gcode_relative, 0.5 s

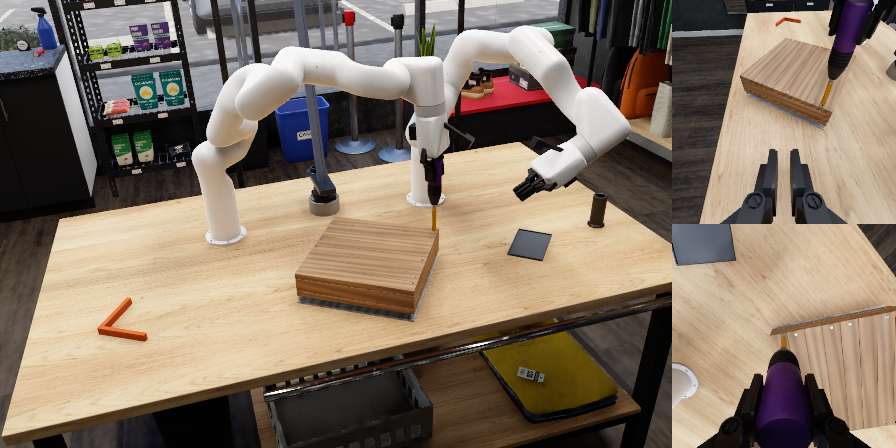R 413 206 282, 6 6 -100, 70 -72 0, 36. L 532 400 241, -8 -84 -54, -100 9 0, 11. Camera 1753 -376 946, -85 20 -49, 26 96 -6

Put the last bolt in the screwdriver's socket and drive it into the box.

T1 G91 G1 X-1.1 Y-1.3 Z-10.1 A0.0 B0.0 C0.0 S0.0
